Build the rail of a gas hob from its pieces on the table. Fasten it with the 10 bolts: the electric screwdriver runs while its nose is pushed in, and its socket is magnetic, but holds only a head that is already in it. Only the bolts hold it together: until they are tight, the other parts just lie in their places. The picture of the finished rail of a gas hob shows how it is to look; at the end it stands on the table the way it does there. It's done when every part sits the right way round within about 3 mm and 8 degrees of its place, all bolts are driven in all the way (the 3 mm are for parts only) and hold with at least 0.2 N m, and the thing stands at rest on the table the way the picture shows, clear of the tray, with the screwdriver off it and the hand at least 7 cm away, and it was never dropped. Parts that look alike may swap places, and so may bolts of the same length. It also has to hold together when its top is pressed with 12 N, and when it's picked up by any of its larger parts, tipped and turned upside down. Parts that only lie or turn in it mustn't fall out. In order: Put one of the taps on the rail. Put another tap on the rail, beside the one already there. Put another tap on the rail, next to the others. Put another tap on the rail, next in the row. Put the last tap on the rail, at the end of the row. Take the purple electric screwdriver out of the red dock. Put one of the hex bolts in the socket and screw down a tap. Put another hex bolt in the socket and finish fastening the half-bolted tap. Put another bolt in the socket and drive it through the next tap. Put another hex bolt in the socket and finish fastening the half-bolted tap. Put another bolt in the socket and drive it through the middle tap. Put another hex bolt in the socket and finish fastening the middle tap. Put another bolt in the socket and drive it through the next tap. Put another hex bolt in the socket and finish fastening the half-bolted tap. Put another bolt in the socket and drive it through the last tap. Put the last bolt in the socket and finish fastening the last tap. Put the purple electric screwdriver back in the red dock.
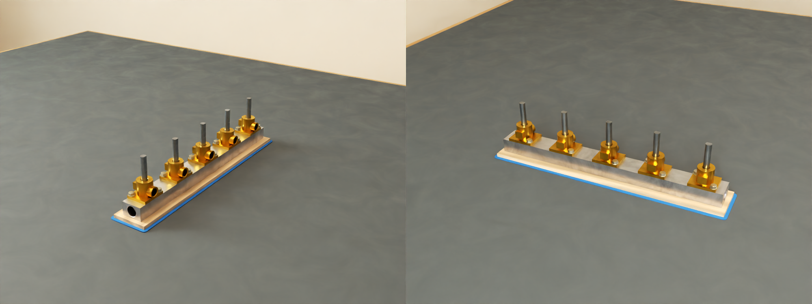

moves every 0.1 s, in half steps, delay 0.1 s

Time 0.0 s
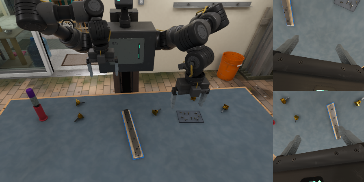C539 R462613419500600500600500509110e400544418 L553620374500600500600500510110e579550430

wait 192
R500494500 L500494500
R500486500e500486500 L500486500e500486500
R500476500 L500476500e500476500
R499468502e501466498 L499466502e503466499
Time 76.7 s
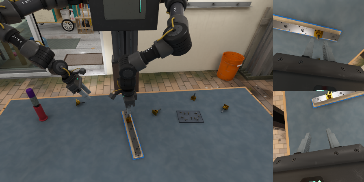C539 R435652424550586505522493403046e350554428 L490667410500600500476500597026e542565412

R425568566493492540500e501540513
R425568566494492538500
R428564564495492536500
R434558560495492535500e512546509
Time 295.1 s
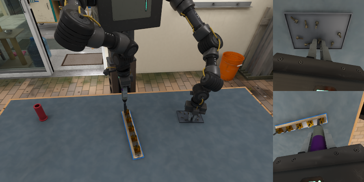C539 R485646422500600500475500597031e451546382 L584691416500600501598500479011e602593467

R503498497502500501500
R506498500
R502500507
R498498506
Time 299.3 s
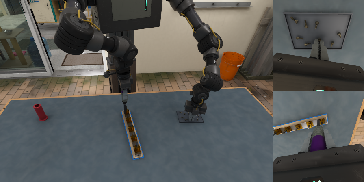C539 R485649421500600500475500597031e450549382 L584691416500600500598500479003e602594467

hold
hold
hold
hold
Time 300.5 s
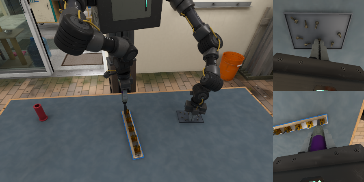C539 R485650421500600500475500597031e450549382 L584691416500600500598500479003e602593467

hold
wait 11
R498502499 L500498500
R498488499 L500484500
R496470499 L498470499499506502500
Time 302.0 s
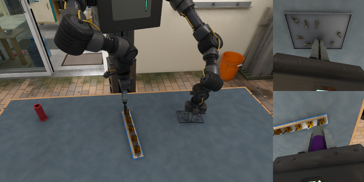C539 R485649421500600500475500597031e449549382 L584691417500600500598500479003e602593468

R495446496e500450496 L489464496496526505500
R501428492501500498500 L476470495495548509500
R519424473504500491500 L468480494493564512500
R540436453508500479500 L467488491491570513500
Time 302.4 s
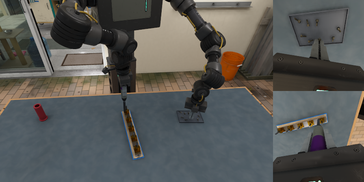C539 R484641420500600501475499597031e449541381 L582685416497600498593502463003e605591468

R562456434512502470500e416476489 L465492491489572513500
R573472427514502465500 L463490490485572511500e510484497
R577480427514500465500 L462492492483572511500
R570480435512500468500 L465490491481570510500
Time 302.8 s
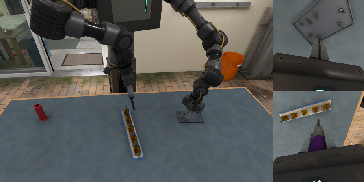C539 R495632409517598508476496597031e435536379 L575683414487599495564505424003e608590468

R559488448508500473500 L465496495481570510500
R547486456507500477500 L466490493479572509500
R534490468505500482500 L467490491477570508500
R521494478504500489500 L465490491474570507500
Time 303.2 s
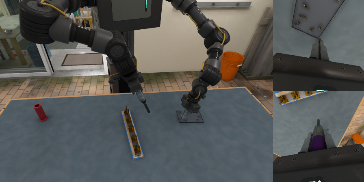C539 R507629398535592515474494596031e427539378 L569682413477597491521496402003e609587467

R511496489 L465490491472570506500
R503498497 L464490493472568506500
L464490495470568506500
R501498503501502498500 L462490492468568505500
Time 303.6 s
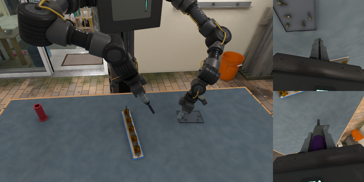C539 R510628395540590517474494596031e426540379 L562680411468594487475478406003e610585467

L464490493466566504500
L465490491464566503500e502488494
L467490491463564503500
L465490491460562504500
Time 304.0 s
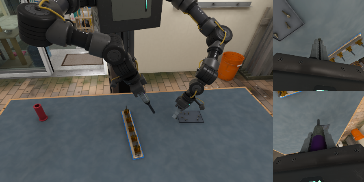C539 R510628395541590517475493597031e425541379 L554678409458589484438459434003e610583466

L464490493458562503500
L464488493459562501500
L466488493458560499500
L464488493455558500500
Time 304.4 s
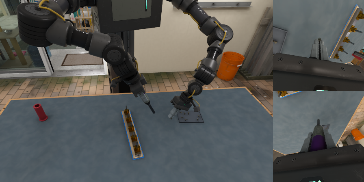C539 R510628395540590517475493597031e425541379 L547676407448583480418445485003e610582464

L466490493453556499500
L466490493451558498500
L466490493449556498500
L467490491449554498500
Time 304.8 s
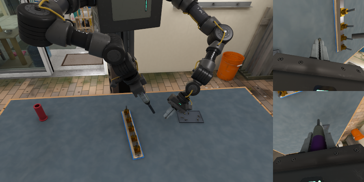C539 R510628395540590517475493597031e425541379 L541674406441577477420448529003e609581464

L465490491448552497500
L464488493446552496500e489494485
L468490494448548497500
L472490496452542497500
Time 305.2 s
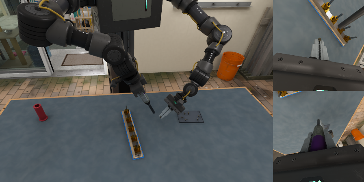C539 R510628395540590517475493597031e425541379 L534672404433570473437467571003e607581462

L476492495458534497500
L480492497465526497500
L486494497475520497500
L490498498484512498500
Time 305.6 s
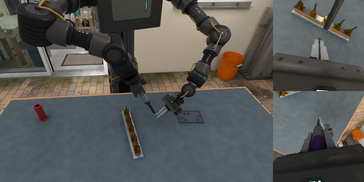C539 R510628395540590517475493597031e425541379 L529670403428563471457493590003e606581460

L494498498492506499500
hold
hold
hold
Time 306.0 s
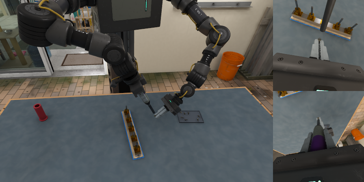C539 R510628395540590517475493597031e425541379 L528670403427562471463500593003e605581459

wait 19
R500504500
R504514501
R505522504
R505524504
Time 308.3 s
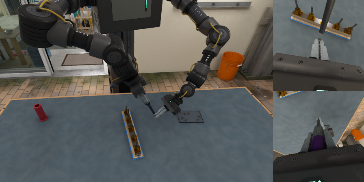C539 R511630395541590517475493597031e426542379 L528670403427562471463500593003e605581459

R504518501
R504512501
R503506503
R505506504
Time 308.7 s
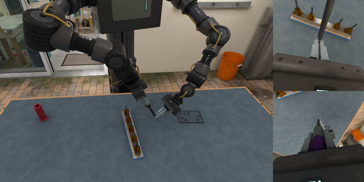C539 R512634396540590517475493597031e427545379 L528670403427562471463500593003e605581459

hold
R506500502
R503498503498496499500
R498500506494488498500
